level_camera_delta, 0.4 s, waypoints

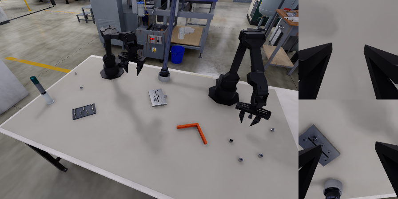R -108 480 708, -4 100 1, -92 -4 39, 66. L 531 667 473, 6 99 -13, -76 13 64, 39. Camera 738, -1 71 71, 100 2 0

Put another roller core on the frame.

R500500500 L647525491497495522499
